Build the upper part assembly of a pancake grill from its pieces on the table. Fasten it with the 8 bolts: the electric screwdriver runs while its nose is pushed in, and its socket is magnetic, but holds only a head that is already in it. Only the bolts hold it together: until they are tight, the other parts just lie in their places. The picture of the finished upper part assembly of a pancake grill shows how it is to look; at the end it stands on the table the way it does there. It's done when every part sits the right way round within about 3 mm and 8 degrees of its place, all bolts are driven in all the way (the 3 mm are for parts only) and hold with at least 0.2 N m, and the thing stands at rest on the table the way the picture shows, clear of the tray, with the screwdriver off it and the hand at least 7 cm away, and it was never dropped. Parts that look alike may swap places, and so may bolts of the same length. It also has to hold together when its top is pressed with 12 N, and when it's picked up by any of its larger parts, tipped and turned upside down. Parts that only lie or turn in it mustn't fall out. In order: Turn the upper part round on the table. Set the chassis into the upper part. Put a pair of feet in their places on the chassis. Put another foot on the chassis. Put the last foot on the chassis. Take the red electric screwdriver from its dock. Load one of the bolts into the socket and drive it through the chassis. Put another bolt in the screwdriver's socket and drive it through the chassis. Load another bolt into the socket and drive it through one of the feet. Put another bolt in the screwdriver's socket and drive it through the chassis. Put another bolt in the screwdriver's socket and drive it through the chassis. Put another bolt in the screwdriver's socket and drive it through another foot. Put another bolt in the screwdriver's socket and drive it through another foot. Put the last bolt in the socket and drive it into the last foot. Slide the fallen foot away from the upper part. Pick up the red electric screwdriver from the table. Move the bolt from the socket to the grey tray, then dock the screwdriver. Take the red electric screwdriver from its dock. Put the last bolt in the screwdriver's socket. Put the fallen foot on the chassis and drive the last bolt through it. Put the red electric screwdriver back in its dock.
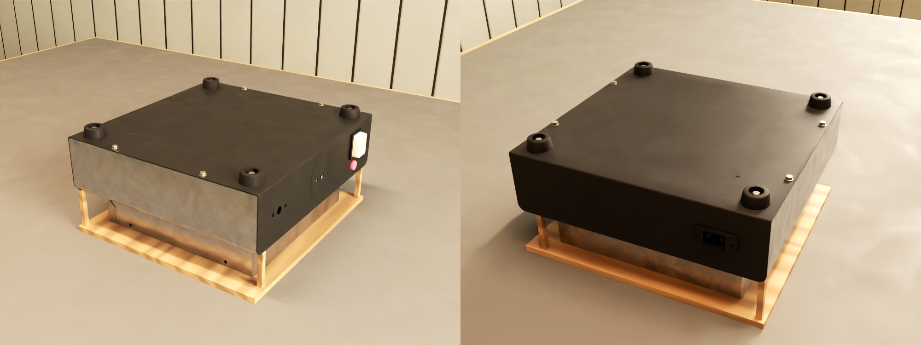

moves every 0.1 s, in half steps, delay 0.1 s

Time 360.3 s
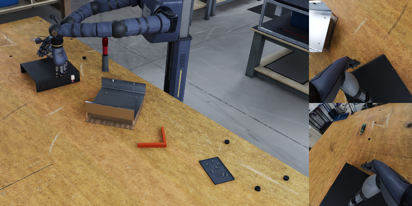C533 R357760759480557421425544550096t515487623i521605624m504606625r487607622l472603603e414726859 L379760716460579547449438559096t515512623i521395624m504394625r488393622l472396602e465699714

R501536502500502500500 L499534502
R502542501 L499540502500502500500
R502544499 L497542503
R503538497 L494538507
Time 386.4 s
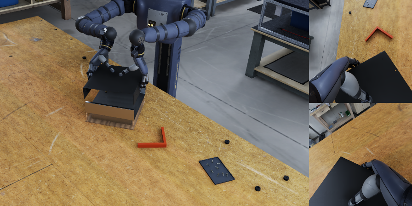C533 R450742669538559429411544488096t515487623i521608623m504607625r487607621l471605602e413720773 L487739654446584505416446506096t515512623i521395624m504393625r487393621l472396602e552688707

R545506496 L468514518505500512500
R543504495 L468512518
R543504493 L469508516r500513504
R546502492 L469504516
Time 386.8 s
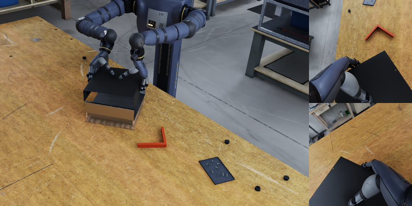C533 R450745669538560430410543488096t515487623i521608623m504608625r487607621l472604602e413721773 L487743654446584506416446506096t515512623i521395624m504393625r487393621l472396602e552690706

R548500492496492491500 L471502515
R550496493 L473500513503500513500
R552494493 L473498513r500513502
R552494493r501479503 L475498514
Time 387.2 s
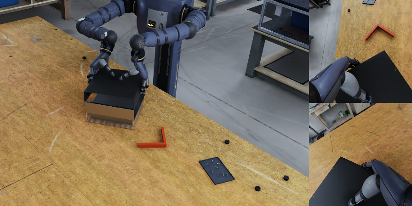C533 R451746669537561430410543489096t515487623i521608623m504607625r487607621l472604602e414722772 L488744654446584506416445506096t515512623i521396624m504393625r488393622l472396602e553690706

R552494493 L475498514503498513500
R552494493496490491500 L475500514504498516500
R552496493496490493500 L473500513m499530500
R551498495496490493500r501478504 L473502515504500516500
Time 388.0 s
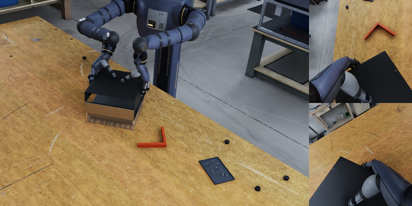C533 R452748669535562430409540489096t515488623i521608623m504608625r488608621l472604602e415722771 L489747654443582507419442505096t515512623i521397625m504395626r488394622l472396602e556692705

R543500493r501477504 L467498516503500513500i499512503m500528500r500511502
L466496518
R545496494r501477503 Lr500511502
hold
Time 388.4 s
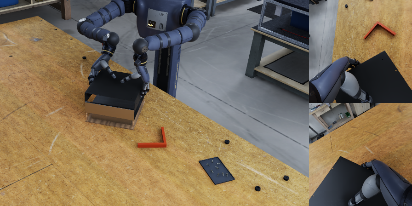C533 R451749669535562430409540489096t515488623i521608623m504608625r488607622l472604602e415723771 L489748654442581507419442505096t515512623i521396625m504394625r488394622l472396602e557693705

Lr499511502
hold
Rr500477503 Lm499528500
hold
hold
Lr499511503
Li498513503
hold
hold
Lm499529500
hold
Li499513503
Lr500511503
hold
hold
Lr500511502
Rr501478503
hold
hold
hold
hold
Rm501468501
hold
hold
hold
hold
Rr501477504
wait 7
Rr501477503 Li500513503
hold
hold
Li499513503
hold
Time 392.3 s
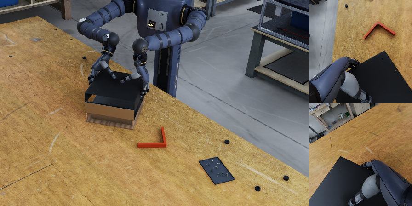C533 R451749669535562430409540489096t515488623i521608623m504607625r487607622l472604602e415723771 L489748654442581507419442505096t515512623i521396625m504394625r488393622l472396602e557693705

hold
Rm500468500
Ri500503498
Ri500503498
hold
Ri500502498
hold
Rr500477503
hold
R545496494 L467496516
R545498494r501477503 L467498516
R545506494497492489500 L467504516
R545512494 L467512514503500511500i498513503
R546520492497490487500 L469520514506500510500
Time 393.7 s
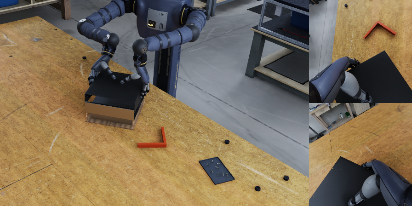C533 R451751669535563430409539490096t515488623i521608623m504607625r487607621l472604602e415723771 L489750654442581507419442505096t515512623i521396625m504394625r488393622l472396602e557693705

R546524492497490487500i501502499m500468501e512512495 L467524514
R547524494 L467524516m499528500
R547520494497490489500 L467520516505498512500i499513503
R547518494 L467516516
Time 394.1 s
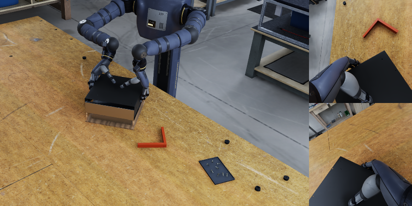C533 R451757669536563431409540490096t515488623i521608623m504607625r487607621l472604602e415725772 L489756654443582508418443505096t515512623i521396625m504394625r487393622l472396602e556696704

R545512494m501468501 L465512515
R545508494 L467508516
R545504494i500503498 L467504516
R545502494i500503498 L467502516m499528501
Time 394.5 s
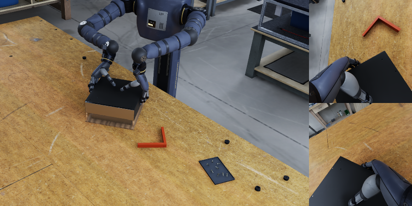C533 R451760669536563432409540490096t515488623i522608623m504607625r487607622l472604602e416727772 L489759654443582508418443504096t515512623i521396625m504394625r487393622l472396602e555699704

R545500494i500503498 L467500516
Lr500510502
hold
hold
Rm500469501r501478503 Lm500527501
Li500513503
hold
hold
Rr500479504 Lm499527501r499509503
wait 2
Li499513503
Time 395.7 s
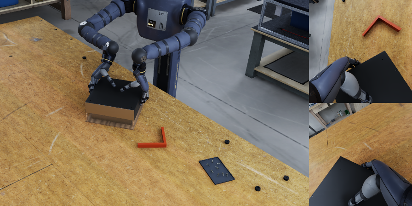C533 R451761669536563431409540489096t515488623i521608623m504607625r488607622l472604602e416728772 L489760654443582508418443504096t515512623i521396625m504394625r487393622l472396602e555699704

Ri499502498
hold
Rr501479503
Lr499510502
hold
hold
Li499513503
Ri500502498
hold
Li498513503m499526501r499509502
hold
hold
hold
Li499513503r500509502
hold
Ri501503498
Ri501503498r500480503
Ri500503498
Ri500502498
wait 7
Li500513503
hold
L469498514
R543496493 Lm499526502
R539496494 L473496513
R535496495 L476496512
R530496496r501481503 L480496511m499525501
R526494497497494489500 L484496512
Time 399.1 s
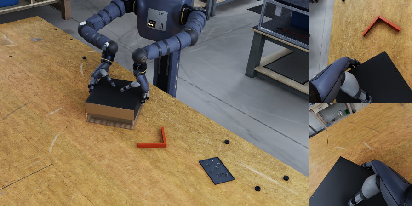C533 R451761669537563432409541489096t515488623i521607624m504606625r487605622l472604602e415728773 L489760654443581508419442504096t515512623i521397625m504395626r488394622l472396602e555699704

R523494498497494489500i500501499 L487494511i499511502
R521494498i500501500r501485502 L489494509m499522501r499505501
R521492498i500501500m501474500 L489492509
R521492498m501476499r501489502 L489492509i499509502m499519500r500502501
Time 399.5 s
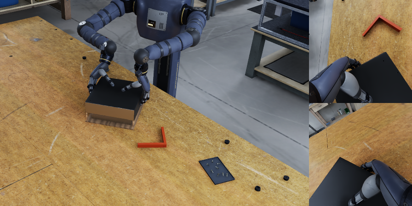C533 R450761669538562432410542489096t515487623i521605624m504601626r487601623l472604602e414728774 L490760654441581509419441503096t515512623i521401626m504398626r487398623l472396602e558699704

R523492498m501478499r501491501 Lm499517500
Rm501480500r501493501 Lm499516500r500500501
Rm501482500r501494501 Li499507501m499514500r500499500
Rm501483500r500496501 Lm499513500r500499499
Rm500484500r500497501 Lm499513500r500498499
Rm500484501r500497501 Li499508502m499512501r500498499
Rm500485501r501498501 L487494509501500504500i499509502m499511501r500498499
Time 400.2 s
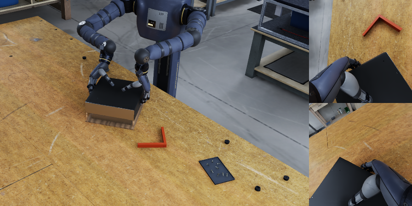C533 R450761669539562432411543488096t515487623i521606624m504602626r487602623l472604602e414728774 L490760654441580509420440503096t515512623i521401626m504398626r487396622l472396602e559699704

Rm501485501r501498500 Li499508502m499510501r500498499
Rm501485501r501498500
Rm501485501r501498500 Lm499509500r500499500
Rm501486501r500498501
Rr500498501 Lm499508500
Rm501486501r500498501 Li499508501
Rr501498500 Lm499507501
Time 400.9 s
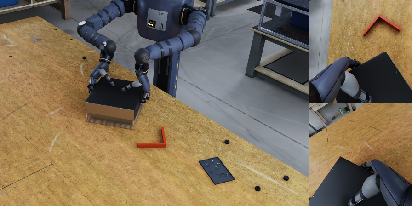C533 R450760669539562432411543488096t515487623i521606624m504605625r487606622l472604602e414728774 L490760654440580508420440503096t515512623i521399626m504397626r487393621l472396602e559699704

hold
Rm501486502r501498500 Lm499506501
Li499510502
Li499511503
Rr500498501 Lm500506501
Rm501486502 Li499510502m500505501
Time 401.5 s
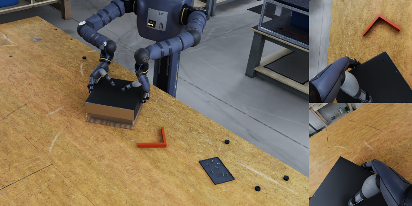C533 R450760669539562432411544488096t515488623i521606624m504606625r488606621l472604602e414728774 L490759654440580508420440503096t515512623i521399626m504396626r487393622l472396602e559699704

Ri500499500r500498501
Ri500499500 Li499509501m499505500
Lm499504500
Ri500501500 Li498510502
Li498512503
Lm499504501
Rm501487501r500499500 Li498511502
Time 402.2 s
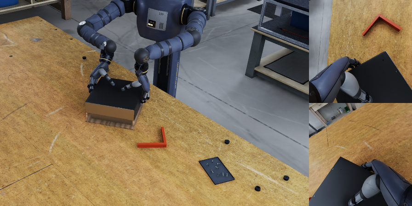C533 R450760669539561432411544488096t515488623i521606624m504606625r488607622l472604602e414728774 L490759654440580508420440503096t515512623i521398625m504395625r487393621l472396602e559699704

Ri500501500
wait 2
Lm499503501
Ri500499500
Rr500498501
hold
Li499511502
Rm501486502r500497501
Lm499503500
Li499511503
Ri500499501
R514496495 L493496504
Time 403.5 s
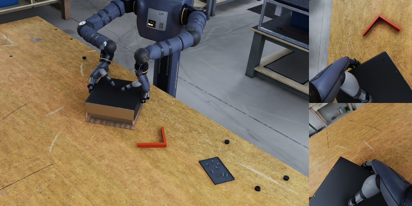C533 R451760669540561432411544488096t515488623i521606624m504607625r487607622l472604602e414728774 L490759654440580508420440503096t515512623i521398625m504394625r487393621l472396602e559699704

R514496494 L493498502i499511502m499502501
R515496492
hold
Rr501497501
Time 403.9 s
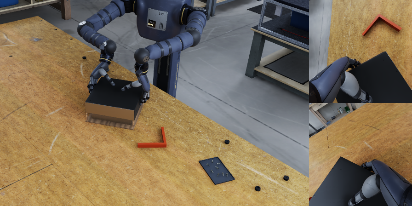C533 R451760669540562432411544488096t515488623i521606624m504607625r487607622l472604602e415728774 L490759654440580508420440503096t515512623i521398625m504394626r487393621l472396602e558699704

Lm500502500
hold
Rm502485502 Li498511502
Rr501497500
hold
Ri500498500
hold
Rr500497501
hold
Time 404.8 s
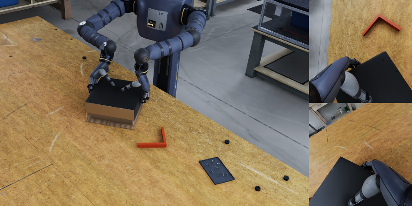C533 R451760669539562432411544488096t515488623i521606624m504606625r488607621l472604602e415728774 L490759654440580508420440503096t515512623i521398625m504394625r487393621l472396602e558699704

hold
Ri499498501
Ri499496501
Ri499493502
hold
Ri500492502m502486502r500497501
Ri500490503 Lm500501500
Ri500489503r500498501
Ri500488503
Lm500501501
Rm502488502
Rm502489502r500499501
hold
Rr501500500 Lm500502500
Rm502490501
hold
Ri499489502r499500500
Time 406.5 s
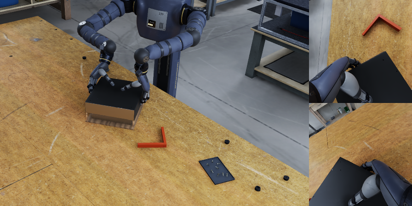C533 R450760669539562432411544489096t515487623i521602625m504605626r488606622l472604602e415728774 L489759654440580508420440503096t515512623i521398625m504394625r487393621l472396602e558699704

Rm502491501r499500500
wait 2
Ri500488503m502492501
Rr500500499
Ri500489503
Rm501492501
hold
Rm501492501
hold
Rm501493501
R516496496
R513496497r500500501 L497498503
R508496500 L503498503
R502496501 L510496503e513492499
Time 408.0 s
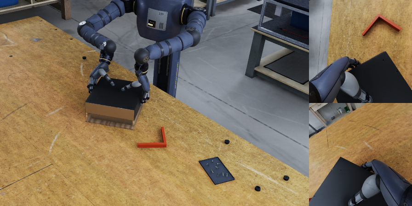C533 R450760669539561432411544488096t515487623i521603625m505606625r487607621l472604602e415728774 L490759654440580508420440503096t515512623i521398625m504394625r487393621l472396602e558699704

R498496501i500489502m500494501e490494506 L514494502i498510502
R493488502m500496501 L516488500m500499500
R491476502i500493501m499498500 L518478497i499506502
R489468503i500495501m499502500 L518470497
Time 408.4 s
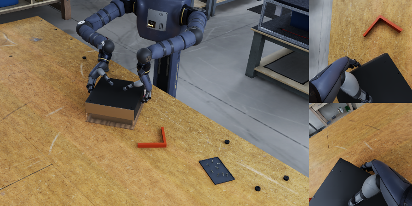C533 R448759669541561432412545487096t515487623i521597626m505600626r487607622l472604602e413727775 L492758654439579509421439503096t515512623i519406627m504395626r487393622l472396602e562697703

R488454499m499505499 L512454495i501491498
R490448499i500499500m500506499 L507446496i502486497
R494448500i500510498 L507450498i502487497
R495458503i500512497 L504460499i501490497
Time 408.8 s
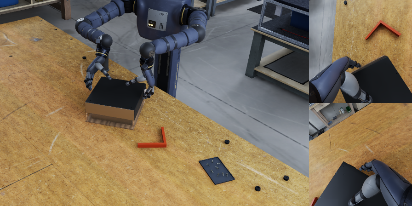C533 R446751669542560432412545486096t515488623i521592627m504604626r487607622l472604602e411724775 L495750653439579509421439503096t515512623i520404627m504394626r487393622l472396602e563693704

R498470501i500511497 L502472501
R498482499 L500484500
R500492500 L500492500
hold
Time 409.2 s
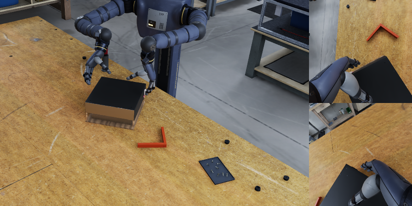C533 R446744669542560432412545486096t515488623i521605624m504606625r487607622l472604602e411721775 L495743653439579509421439503096t515512623i521394624m504394626r487393622l472396602e564690704

hold
R500500500
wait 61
Ri501500500r500495501
Ri502500500m501500500r500474498l501486506
Ri502500500r501442479l504454503
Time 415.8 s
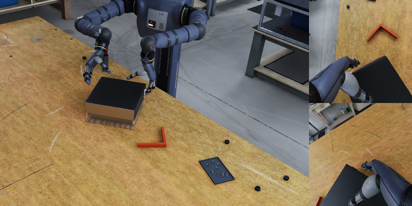C533 R446744669542560432412545486096t515487623i521606624m504606625r487606622l472604602e411721775 L495743653439579509421439503096t515512623i521394624m504394626r487393622l472396602e564690704

Ri502500500m502500500r502442453l507437479
Rr503464448l506452455
Rr502490466l503480458
Rl500499480
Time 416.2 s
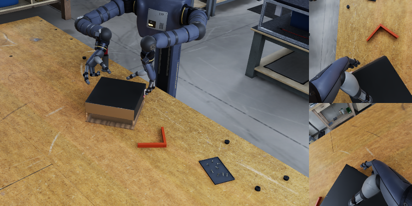C533 R446744669542560432412545486096t515487623i523606624m506606625r490541579l479540583e411721775 L495743653439579509421439503096t515512623i521394624m504394626r487393622l472396602e564690704

Rr500501497l500500496
Rr500500498l501500498
Rr500500499
hold
R500496500l500500499e498490499
R500490500t500501501i500499501m500499500l500500499
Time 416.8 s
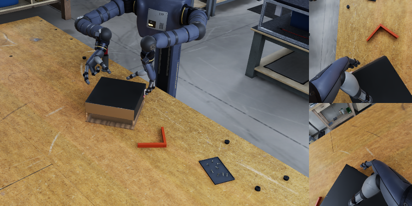C533 R446744669542560432412545486096t515487623i524606624m506606625r490540566l479538561e411721775 L495743653439579509421439503096t515512623i521394624m504394626r487393622l472396602e564690704

R498482506499498502500
R496480515499494504500i500497501l500501499
R490484528500488506500t500503501i500495501m500498500
R487492540502482509500t500512503i500492502m500494501r500501498l500500498
